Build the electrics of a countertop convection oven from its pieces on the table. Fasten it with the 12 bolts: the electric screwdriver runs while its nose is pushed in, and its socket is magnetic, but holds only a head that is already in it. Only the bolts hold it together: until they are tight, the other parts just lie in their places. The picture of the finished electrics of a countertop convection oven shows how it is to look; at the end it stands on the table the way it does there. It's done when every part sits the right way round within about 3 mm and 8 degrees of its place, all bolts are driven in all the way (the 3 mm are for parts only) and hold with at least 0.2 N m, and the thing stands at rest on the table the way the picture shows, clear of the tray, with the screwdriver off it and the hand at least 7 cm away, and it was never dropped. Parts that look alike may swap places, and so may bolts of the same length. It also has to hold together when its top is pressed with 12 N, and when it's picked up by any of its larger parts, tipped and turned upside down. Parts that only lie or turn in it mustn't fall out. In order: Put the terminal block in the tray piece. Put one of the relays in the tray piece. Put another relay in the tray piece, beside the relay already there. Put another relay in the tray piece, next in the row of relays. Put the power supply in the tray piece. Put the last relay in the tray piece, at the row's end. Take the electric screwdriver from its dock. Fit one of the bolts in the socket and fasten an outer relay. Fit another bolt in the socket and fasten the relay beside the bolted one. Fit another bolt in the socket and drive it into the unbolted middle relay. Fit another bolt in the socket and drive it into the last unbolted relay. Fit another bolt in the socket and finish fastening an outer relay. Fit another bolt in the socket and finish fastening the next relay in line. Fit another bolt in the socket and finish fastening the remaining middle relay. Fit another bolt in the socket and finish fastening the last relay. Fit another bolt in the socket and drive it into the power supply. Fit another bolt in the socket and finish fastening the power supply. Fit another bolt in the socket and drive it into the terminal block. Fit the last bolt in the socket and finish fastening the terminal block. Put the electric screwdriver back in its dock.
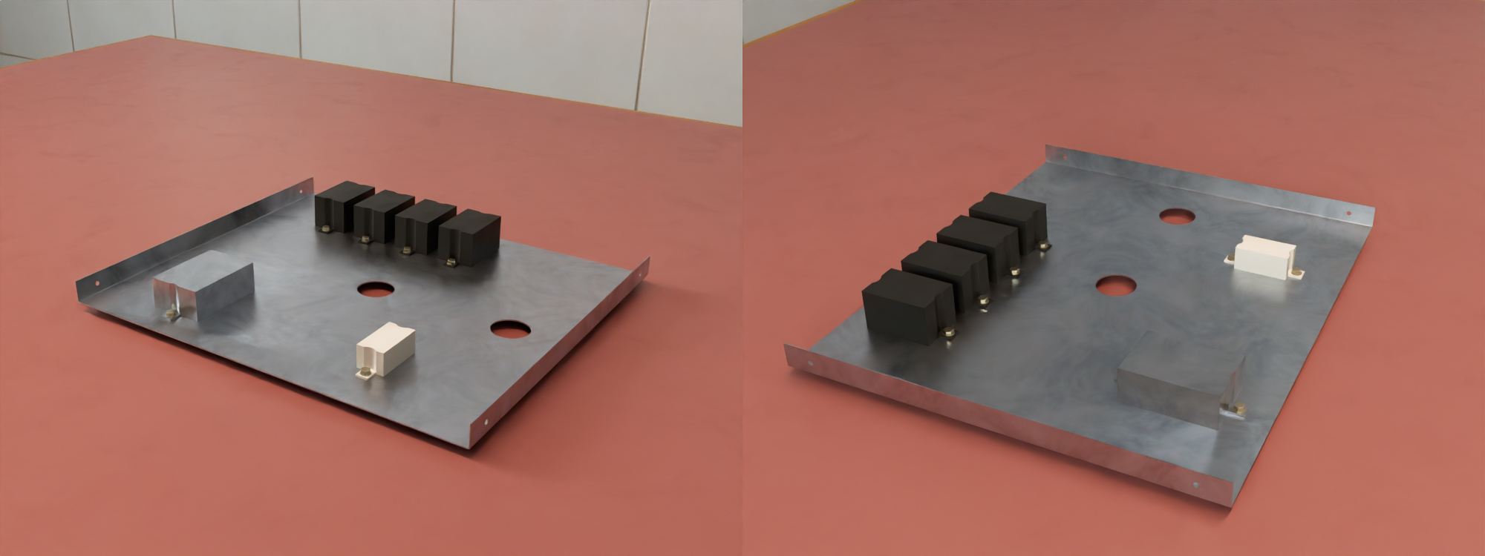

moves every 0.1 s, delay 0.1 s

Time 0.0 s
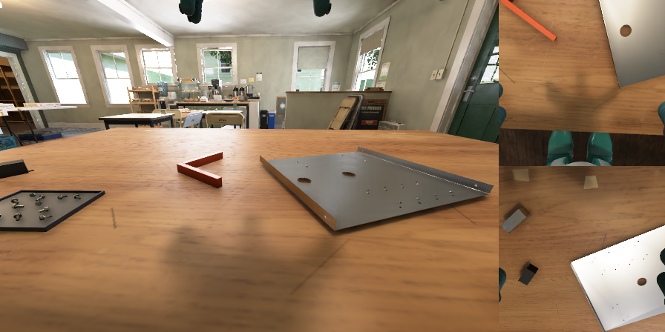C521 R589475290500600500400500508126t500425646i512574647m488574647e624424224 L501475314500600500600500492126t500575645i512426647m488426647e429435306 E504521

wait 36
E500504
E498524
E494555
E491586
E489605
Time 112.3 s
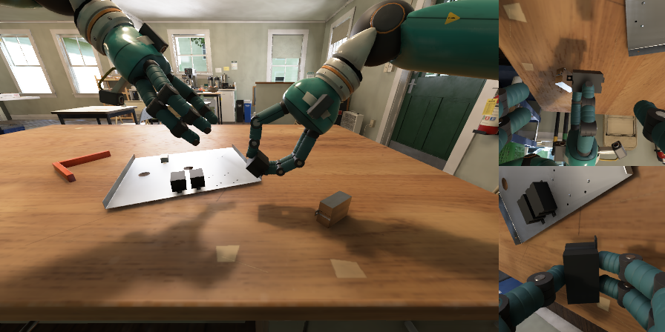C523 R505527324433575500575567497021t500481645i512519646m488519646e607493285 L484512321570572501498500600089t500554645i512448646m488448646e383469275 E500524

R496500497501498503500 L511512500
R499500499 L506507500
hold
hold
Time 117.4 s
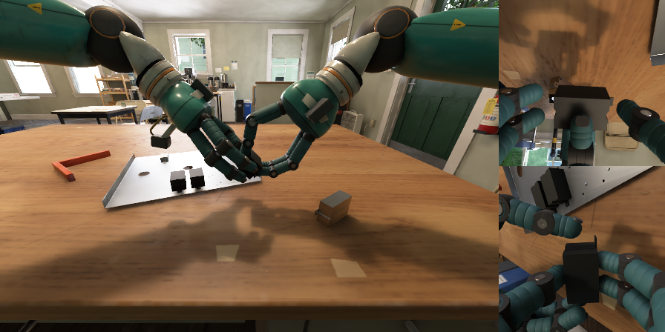C523 R503526321429571498571571502021t500480645i512519646m488519646e607495284 L498527321570571502497500600062t500539646i512460647m488460646e392477283 E500524

hold
L500500500t500498500i500502500m500502500
Lt500490500i500510500m500510500
Lt500488500i500512500m500512500
Lt500488500i500512500m500512500
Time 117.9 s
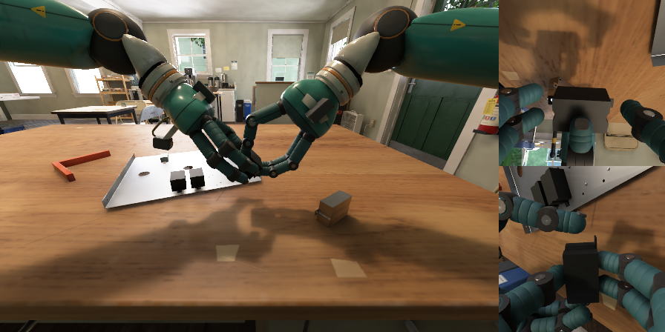C523 R503526321429571498571571502021t500480645i512519646m488519646e607495284 L498527321570571502497500600062t500540646i512461647m488461647e393478283 E500524

Lt500488500i500512500m500511500
Lt500496499i500503499m500503499
Lt500495498i500504498m500504498
Lt500491497i500507498m500507498
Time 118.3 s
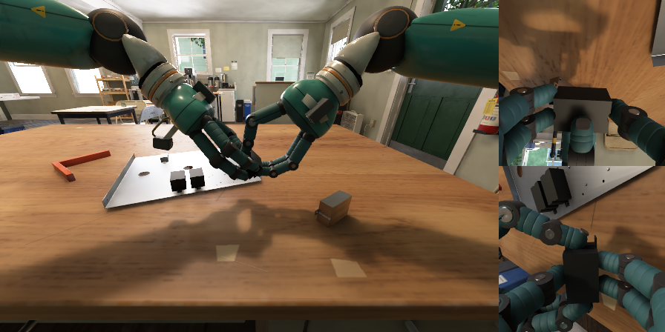C523 R503527322429571498571571502021t500480645i512519646m488519646e607495284 L499527321570571502497500600041t500529646i512471647m488471647e393478283 E500524

Rt500514495 Lm500508498
Lt500490498i500509499m500509499
hold
Li500509498m500509498
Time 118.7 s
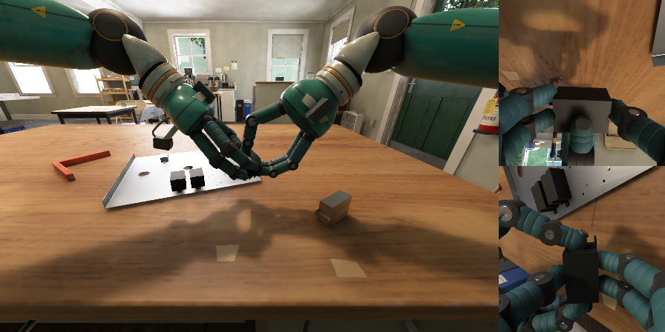C523 R503526322429571498571571502021t500480645i512519646m488519646e607495284 L499527321570571502497500600039t500528645i512472647m488472646e393478283 E500524

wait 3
Rt500508497i500494498m500494498 Lt500490497
Rt500501500i500499500m500499500
Rt500499500i500501500m500501500
Rt500498500i500503500m500503500
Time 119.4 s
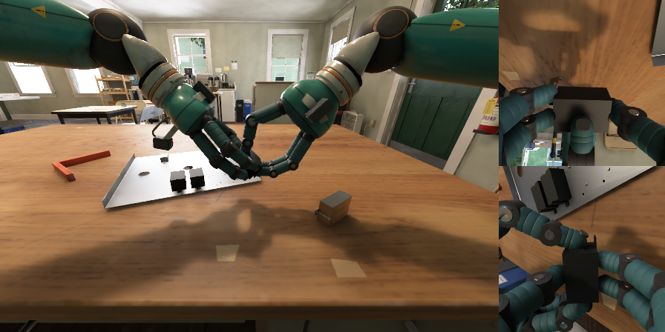C523 R503526322429571498571571502023t500479646i512520646m488520646e607495284 L499527321570571502497500600039t500528645i512472646m488472646e393478283 E500524

Rt500497500i500504500m500504500
Rt500493500i500507500m500507500
Rt500491500i500508500m500508500
hold
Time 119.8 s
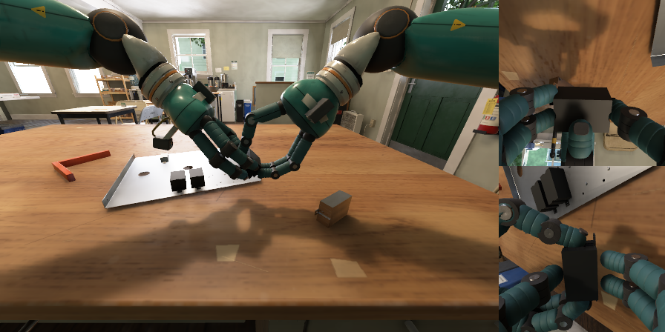C523 R503526321429571498571571502034t500474646i512525647m488525647e607495284 L498527321570571502497500600039t500528645i512472646m488473646e393478283 E500524

Ri500504500m500504500
hold
R501499500
R504496500i500501500m500501500
R508492500t500498500i500502500m500502500
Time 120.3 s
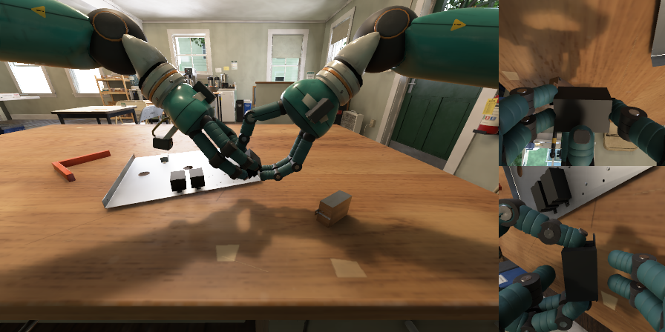C523 R503526321429571498571571502044t500468646i512530647m488530647e608495284 L498527321570571502497500600039t500528645i512472646m488473646e393478283 E500524

R514486500
R518483500t500497500i500503500m500503500
R520482500t500498500
R517484499
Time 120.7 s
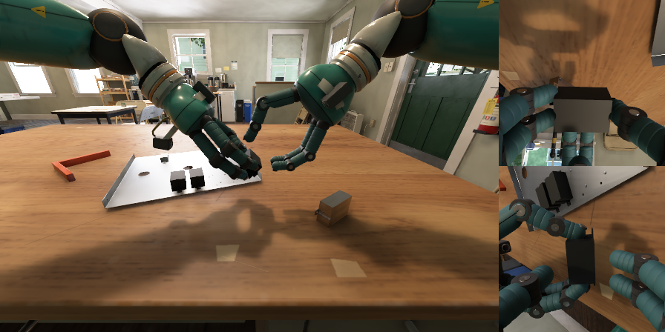C523 R508521322429571499571571502048t500467646i512532647m488532647e612491282 L499527321570571502497500600039t500528645i512472646m488473646e393478283 E500524

R512488500
R506493500
hold
R500499500
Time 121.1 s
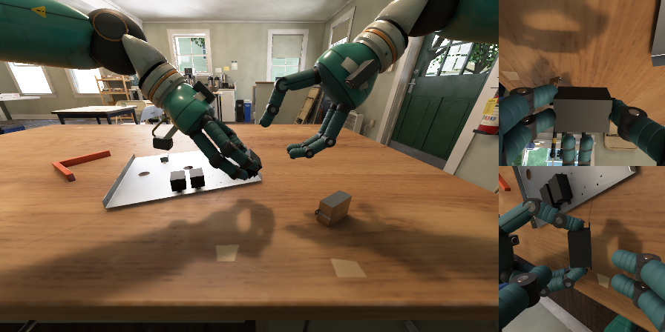C523 R514516322429571498571571502050t500466646i512533646m488533646e615488280 L498527321570571502497500600039t500528645i512472646m488473646e393478283 E500524

hold
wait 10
R503500500500500499500 L499500501500499501500
R508500499500500497500 L497499504499498504500
R516501497500500494500 L494499509498497508500
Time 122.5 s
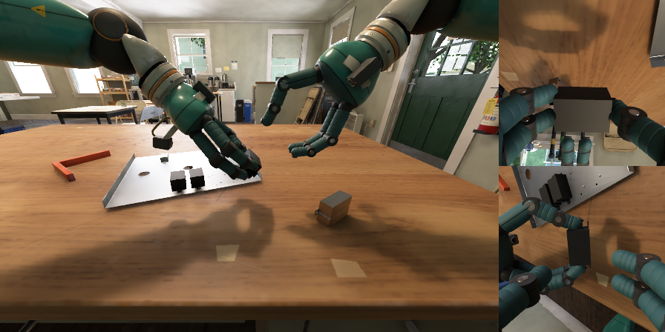C523 R515515322430571498571570502050t500466646i512533646m488533646e616488280 L498527322569572502496501600039t500528645i512472646m488473646e393477283 E500524

R527502495500500491500 L490499514496495514500
R537503494500500487500 L485499520495493520500
R546503494500500484500 L482499525495491525500
R550504494500500483500 L481500526495489527500
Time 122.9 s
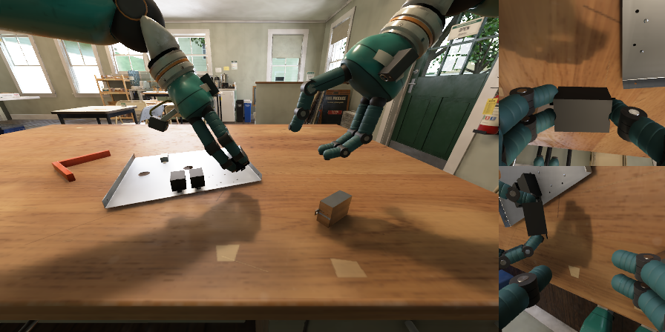C523 R528516320442581499581558502050t500466646i512533646m488533646e620482277 L492527329550586502487505599039t500528645i512472646m488473646e398471288 E500524

R549504494500500483500 L481500528496488528500
R547503493499500483500 L481504526496489526500
R546503493499500482500 L483509521497491522500
R548503493500500482500e510478487 L486513516499493516500
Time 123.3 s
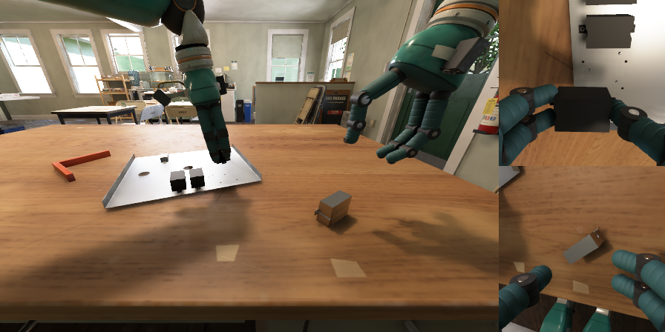C523 R550518317464593499593536502050t500466646i512533646m488533646e627473271 L483529340514599501469504595039t500528645i512472646m488473646e412462296 E500524

R550503493500500482500 L491514511500496510500m500507499e518499506
R547502492500500483500 L496513506500498506500
R541502493500499485500 L499510503
R531502494500500488500 L500508500
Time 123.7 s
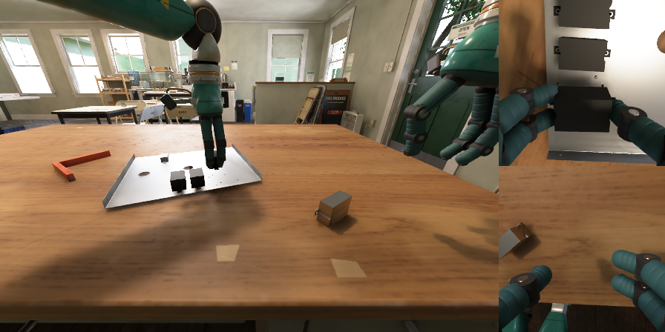C523 R571520314489599500599511502050t500466646i512533646m488533646e632464264 L479534344500600500464500593039t500528645i512472646m488473647e420462299 E500524

R521502496500500492500 Lm500508498
R512502498499500495500
hold
hold
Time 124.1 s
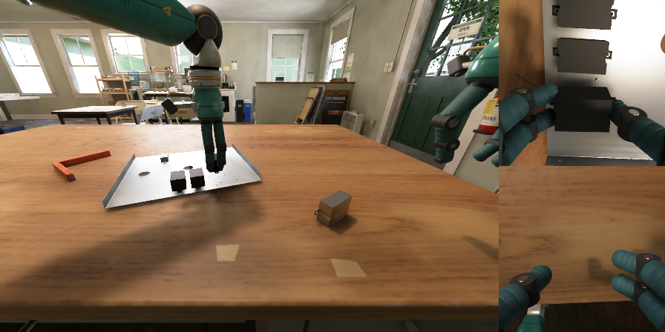C523 R580520313500600499600500502050t500466646i512533646m488533646e634462261 L479536344500600500464500593039t500528645i512472646m488473646e421463299 E500524

R500500500
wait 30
L499501500
L499502500
L499503499500501500500
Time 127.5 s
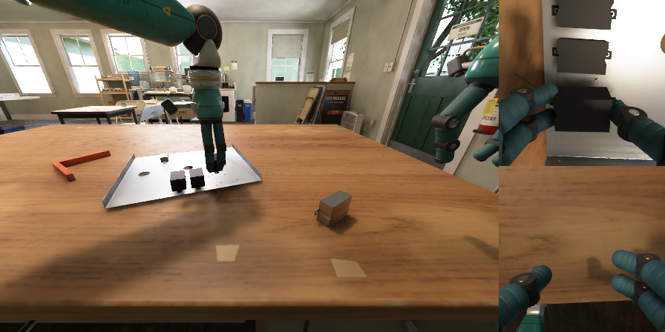C523 R580520313500600499600500502050t500466646i512533646m488533646e633462261 L479536344500600500464500593039t500528645i512472646m488473646e421463299 E500524

L500504499
L499505499500501500500
L499505500500502500500
L499505499
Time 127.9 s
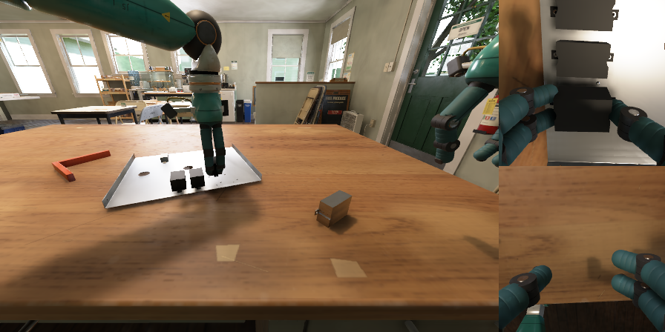C523 R580520313500600499600500502050t500466646i512533646m488533646e633462261 L479538344500600500465500594039t500528645i512472646m488473646e420464299 E500524

L500505499499501500500
L500505499
L500505499500501500500
L500504500
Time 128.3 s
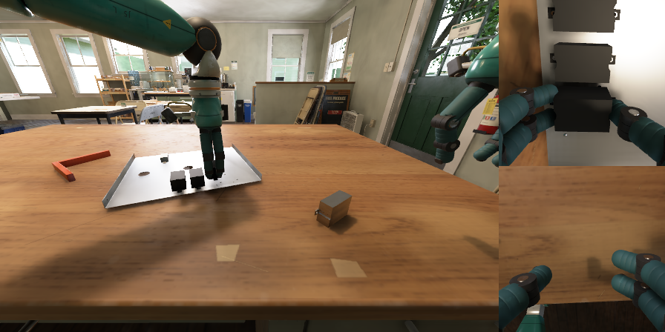C523 R580520313500600499600500502050t500466646i512533646m488533646e633462261 L479540343500600499467501594039t500528645i512472646m488473646e421465299 E500524

L500504501
L501504501
L501504500
L500503499
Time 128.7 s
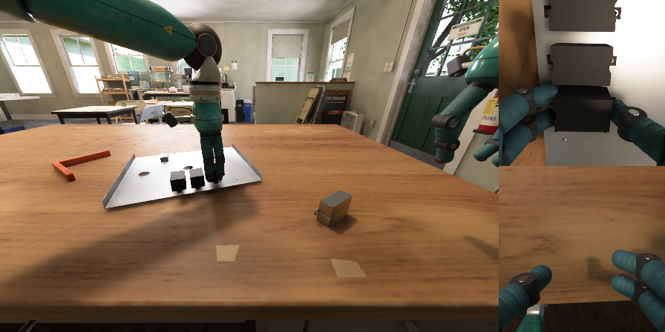C523 R580520313500600499600500502050t500466646i512533646m488533646e633462261 L479542344500600500467500594039t500528645i512472646m488473646e421466299 E500524

L500503499
L500502500
L500502500
L500503500i500509498
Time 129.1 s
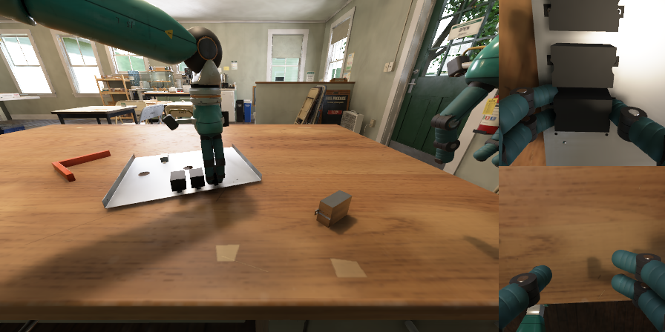C523 R580520313500600499600500502050t500466646i512533646m488533646e633462261 L479543343500600500467500594039t500528645i512472646m488473646e421467299 E500524

L499504500
L499503500
L499504500t500491498
hold
L500500500
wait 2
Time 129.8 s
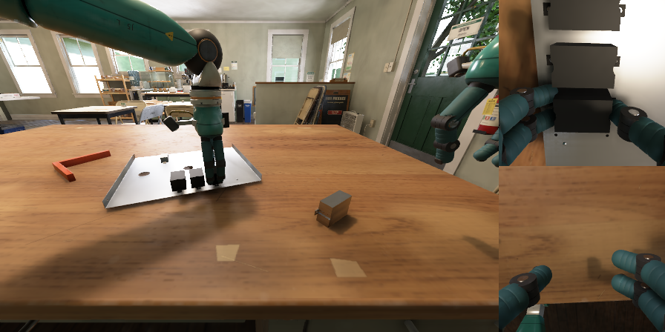C523 R580521313500600499600500502050t500466646i512533646m488533646e633462261 L479544343500600500467500594039t500528645i512472646m488473646e421467300 E500524

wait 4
L499501501t500494499i500506499m500505499
Lt500499500i500501500m500501500
Lt500501500i500499500m500499500
Lt500502500i500498500m500498500
Lt500504500i500497500m500497500
Lt500506500i500495500m500495500
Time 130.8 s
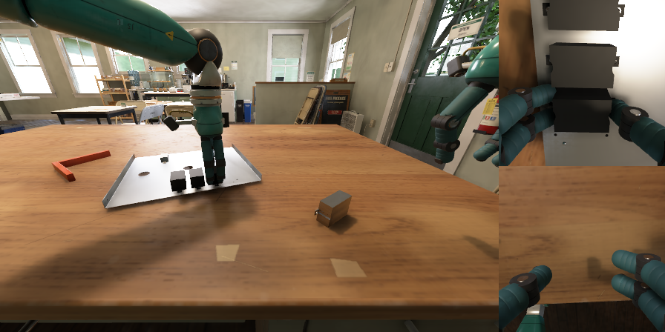C523 R580520313500600499600500502050t500466646i512533646m488533646e633462261 L479544343500600500467500594042t500530645i512470647m488471646e421467299 E500524

Lt500506500i500494500m500494500
hold
hold
Li500499500
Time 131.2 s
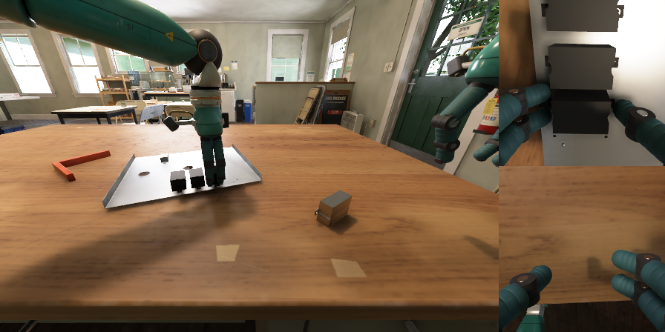C523 R580520313500600499600500502050t500466646i512533646m488533646e633462261 L479544343500600500467500594054t500536645i512465647m488465646e421467299 E500524

L500499500t500503500i500498500m500497500
L500496500
L500492500t500506500i500495500m500494500
L501486500i500495500
L501482500t500505500i500495500m500495500
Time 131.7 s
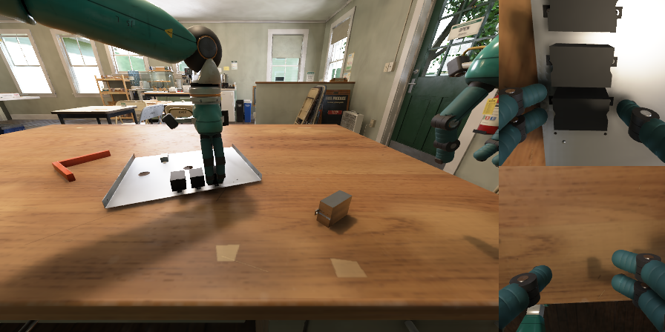C523 R580520313500600499600500502050t500466646i512533646m488533646e633462261 L479542343500600500467500594061t500539645i512462647m488462646e421466299 E500524

L501481500t500506500i500494500m500494500
L500483500i500495500
L500487500t500505500i500495500m500495500
L500492499
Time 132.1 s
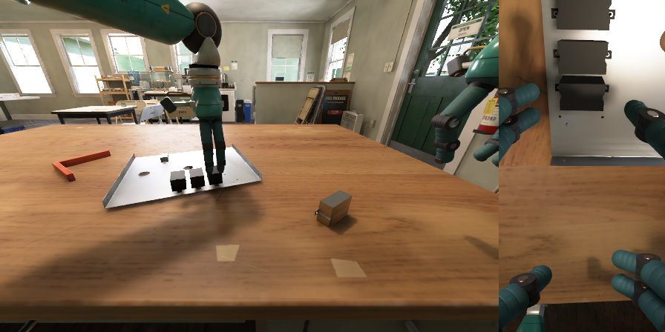C523 R580520313500600499600500502050t500466646i512533646m488533646e633462261 L479534344500600500467500594074t500546645i512455647m488455647e420462299 E500524

hold
L501499500
hold
hold
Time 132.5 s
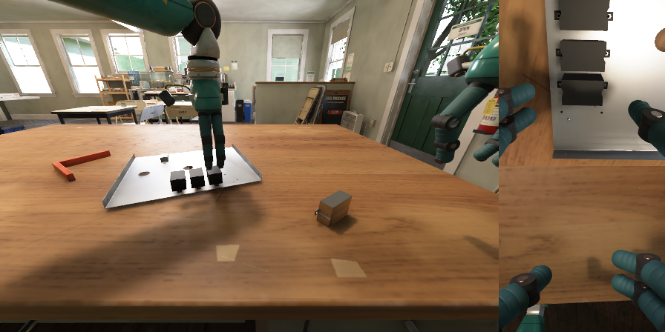C523 R580520313500600499600500502050t500466646i512533646m488533646e633462261 L479532343500600500467500594079t500549645i512453647m488453647e420461299 E500524

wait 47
L504499497
L509498494500498500500t500499500i500501500m500501500
L520498490500497500500
L529498485500496500500t500498500
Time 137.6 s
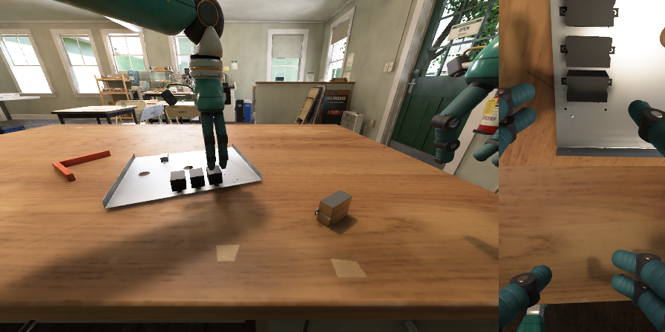C523 R580520313500600499600500502050t500466646i512533646m488533646e633462261 L481532342500600500466500594079t500549645i512453647m488453647e421461299 E500524

L537497480500495500500t500495500i500503500m500503500
L541497477500494500500t500491500i500506500m500506500
L543497476500493500500t500485499i500511500m500511500
L544497477500493500500t500485498i500512499m500512499
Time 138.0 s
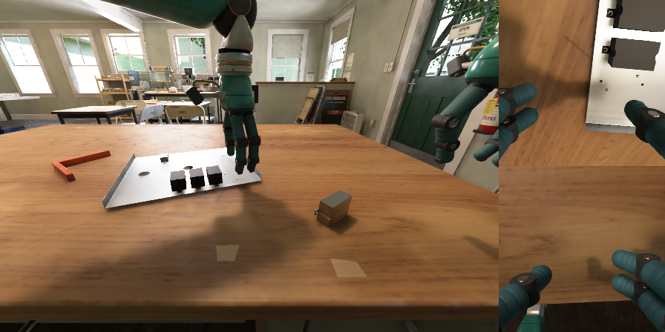C523 R580520313500600499600500502050t500466646i512533646m488533646e633462261 L496531334500600500459500591071t500544645i512456647m488455647e430461301 E500524

L544497476500494499500t500505500i500498500m500498500
L544498476500494499500t500509501i500496500m500496500
L545497477500493500500t500510501i500494500m500494500
L544496478500493500500t500503500i500498500m500498500
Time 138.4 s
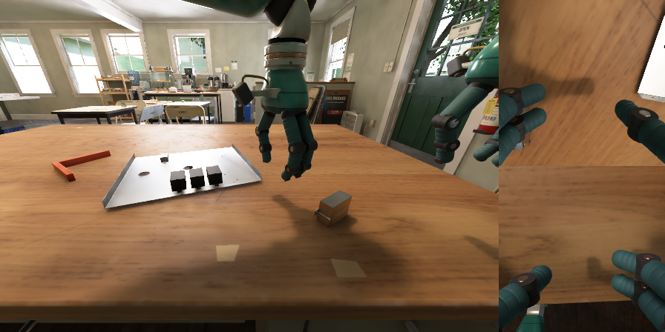C523 R580520313500600499600500502050t500466646i512533646m488533646e633462261 L516529324500600500450500587063t500540645i512460647m488460646e445461303 E500524

L538496480500494500500t500501500
L530497482500495500500
L521498487
L513500492500498499500
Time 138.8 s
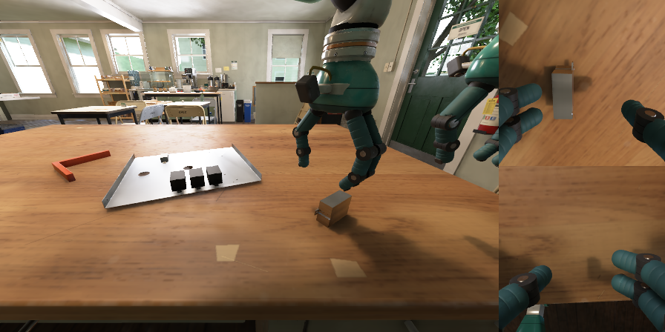C523 R580520313500600499600500502050t500466646i512533646m488533646e633462261 L532528316499600500442500582068t500543645i512458646m488458646e460460301 E500524

L506501497
hold
L500500500
hold
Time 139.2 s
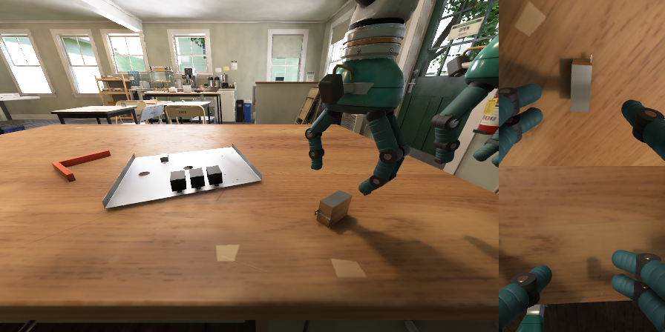C523 R580520313500600499600500502050t500466646i512533646m488533646e633462261 L536528314500600500441500581068t500543645i512458646m488458646e463460300 E500524

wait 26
L500500500500501500500
L500499500500504500500
R501499500 L500499500500509500500
R502499500 L500500501500516500500
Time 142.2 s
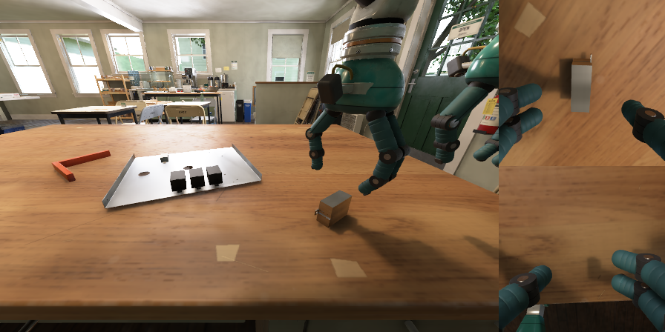C523 R580520313500600499600500502050t500466646i512533646m488533646e633462261 L536528314500600500443500582068t500543645i512458646m488458646e463460300 E500524

L501501501500524500500
R501500500 L501501500500530500500
R501500500 L500500500500533501500
L500499500500533501500
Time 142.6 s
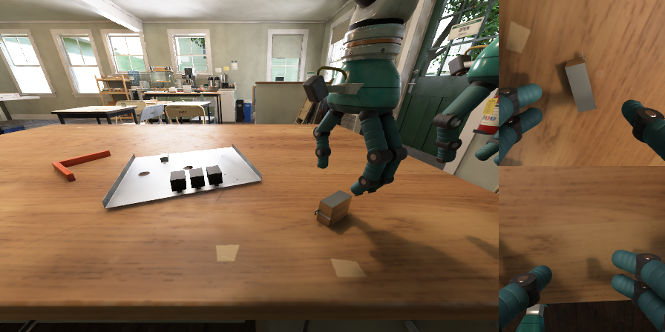C523 R581520313500600499600500502050t500466646i512533646m488533646e634461261 L536528314500600500474501596068t500543645i512458646m488458646e463461300 E500524

L501499500500533500500
L501500500500535500500
L500500500500535500500
L500500500500535500500
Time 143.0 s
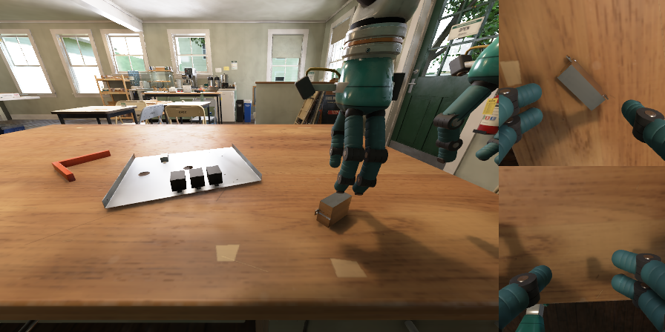C523 R581520313500600499600500502050t500466646i512533646m488533646e634461261 L536528314500600499524501597068t500543645i512458646m488458646e464461300 E500524

L501500500500535500500
L501500500500535500500
L500499501500535500500
L499499500500536500500
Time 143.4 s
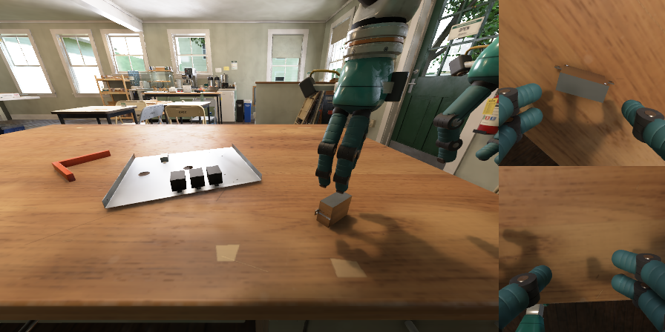C523 R581520313500600499600500502050t500466646i512533646m488533646e634461261 L537528314500600499569501572068t500543645i512458646m488458646e464462300 E500524

L499500500500535500500
L500500500500535500500
L501500500500535500500
L501500499500535500500
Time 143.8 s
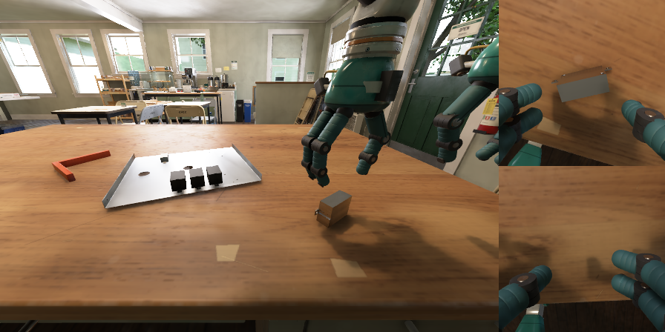C523 R581520313500600499600500502050t500466646i512533646m488533646e634461261 L536528314500600500596501526068t500543645i512458646m488458646e464462300 E500524

L500501499500535500500
L500500500500534500500
L500500500500534500500
L500500500500534500500
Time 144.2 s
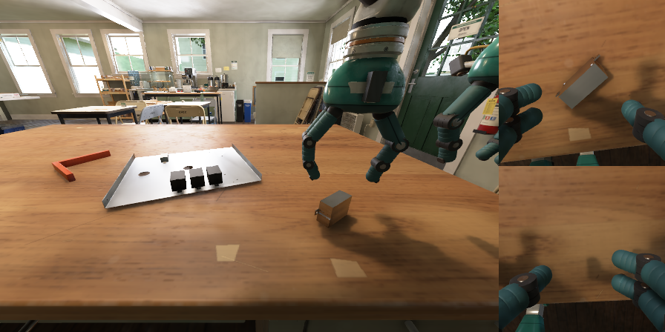C523 R581520313500600499600500502050t500466646i512533646m488533646e634461261 L536528314500600500597500474068t500543645i512458646m488458646e464462300 E500524

L500500499500534500500
L500500500500531500500
L500500501500525500500
L500500501500518500500
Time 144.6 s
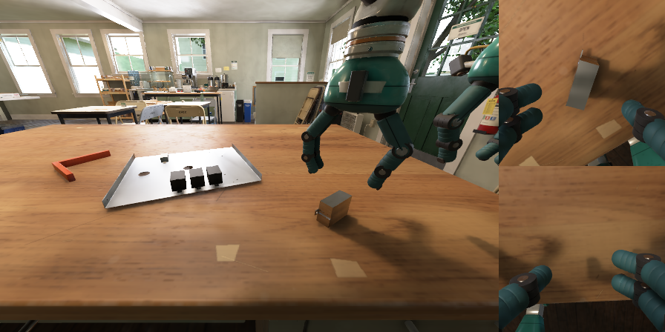C523 R581520313500600499600500502050t500466646i512533646m488533646e634461261 L537528314500600500573500432068t500543645i512458646m488458646e464463300 E500524

L500500500500511500500
hold
L499500500500501500500
hold
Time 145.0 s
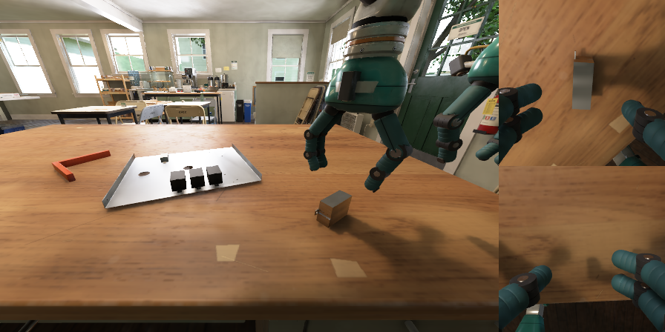C523 R581520313500600499600500502050t500466646i512533646m488533646e634461261 L537528314500600500559500419068t500543645i512458646m488458646e464463300 E500524

hold
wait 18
L500501500t500499500i500501500m500501500
L500504500t500495500i500504500m500504500
L500507500t500490500i500507500m500508500
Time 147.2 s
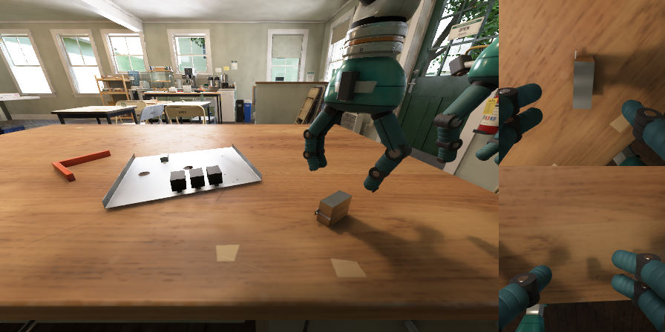C523 R581520313500600499600500502050t500466646i512533646m488533646e634461261 L536528314500600500559500419068t500543645i512458646m488458646e463463300 E500524

L501512500t500485498i500512499m500512499
L502517500t500488498i500510499m500510499
L502520500t500487497i500512498m500512498
L501521501t500491499i500509499m500509499
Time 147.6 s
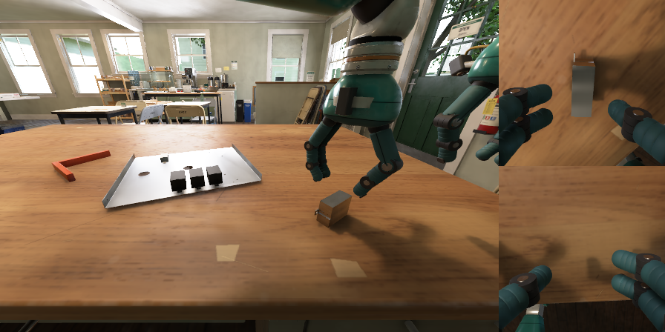C523 R581520313500600499600500502050t500466646i512533646m488533646e634461261 L537533314500600500559500419043t500529644i512469646m488469646e464466300 E500524

L500517501t500505502i500498501m500498501
L500511500
L500507500
L500505500
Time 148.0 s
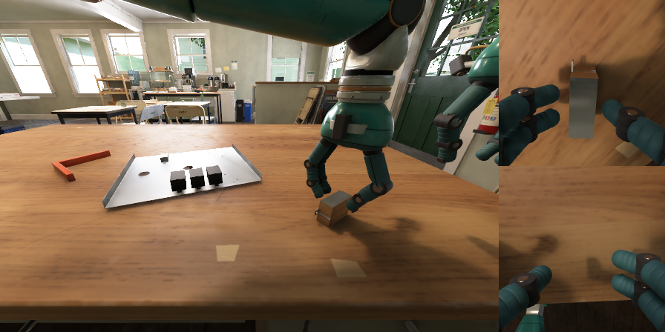C523 R581520313500600499600500502050t500466646i512533646m488533646e634461261 L537540314500600500559500419039t500528645i512472646m488472646e465470300 E500524

hold
hold
Lt500495500i500505500m500504500
Lt500488500i500511500m500511500
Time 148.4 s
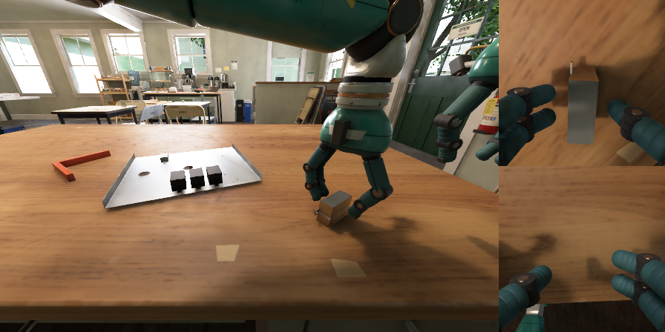C523 R581520313500600499600500502050t500466646i512533646m488533646e634461261 L537541314500600500559500419044t500531645i512470646m488470646e465470299 E500524

Li500511500m500511500
Lt500488500i500512500m500511500
Lt500499500i500501500m500501500
Lt500496498i500502499m500502499
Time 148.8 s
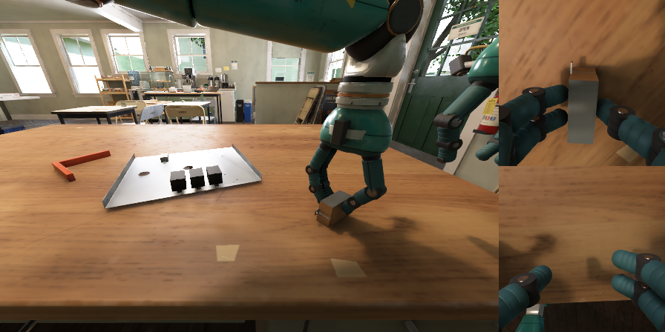C523 R581520313500600499600500502050t500466646i512533646m488533646e634461261 L537541314500600500559500419020t500519646i512482647m488482646e465470300 E500524

Lt500490496i500506498m500506498
Lt500485494i500510496m500510496
Lt500487495
Lt500487495i500511497m500510497
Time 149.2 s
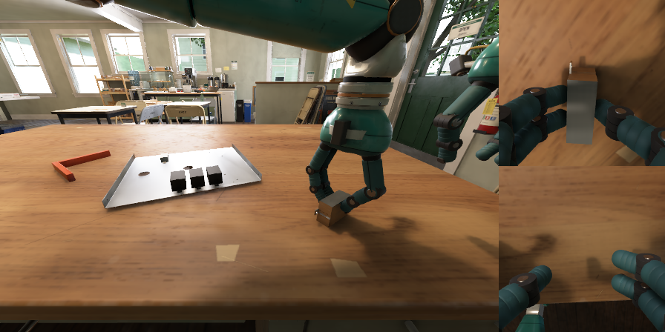C523 R581520313500600499600500502050t500466646i512533646m488533646e634461261 L537541314500600500559500419017t500517645i512482646m488482646e465470300 E500524

hold
Li500510497
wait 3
R499499500500501500500t500497500i500503500m500503500 L499499500
R496496501500504502500 L499496500
R489492501499509504500t500494500i500506500m500506500 L499490500
